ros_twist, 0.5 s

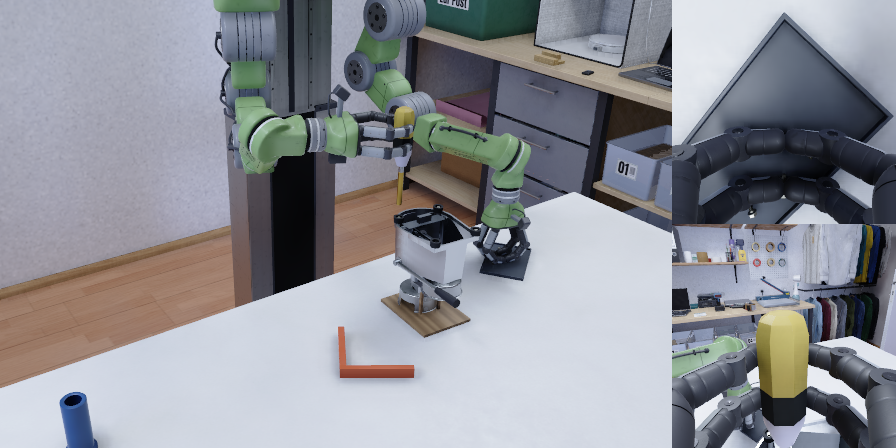R 496 -111 1134, 35 94 -7, 94 -35 0, 26, tips 19 -21 146, 18 21 145, -18 21 145, -18 -22 146. L 482 215 761, 7 -2 -100, -27 -96 0, 0, tips 18 7 130, 18 -6 129, -18 -7 129, -18 7 129. Base. Camera 1478 -949 1597, -73 51 -45, 57 82 1

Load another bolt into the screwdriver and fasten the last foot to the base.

right_twist: {linear: {x: 0.000, y: 0.000, z: 0.000}, angular: {x: 0.00, y: 0.00, z: 0.00}}
right_gripper: {position: 0.011}
right_thumb: {thumb_x: 0.000, thumb_y: 0.000, thumb_z: 0.000}
right_index: {index_x: 0.000, index_y: 0.000, index_z: 0.000}
right_middle: {middle_x: 0.000, middle_y: 0.000, middle_z: 0.000}
right_ring: {ring_x: 0.000, ring_y: 0.000, ring_z: 0.000}
left_twist: {linear: {x: 0.000, y: 0.001, z: 0.033}, angular: {x: 0.00, y: 0.00, z: 0.00}}
left_gripper: {position: 0.000}
left_thumb: {thumb_x: 0.000, thumb_y: -0.007, thumb_z: -0.004}
left_index: {index_x: 0.000, index_y: 0.010, index_z: -0.006}
left_middle: {middle_x: 0.000, middle_y: 0.010, middle_z: -0.005}
left_ring: {ring_x: 0.000, ring_y: -0.010, ring_z: -0.006}
cmd_vel: {linear: {x: 0.000, y: 0.000}, angular: {z: 0.000}}
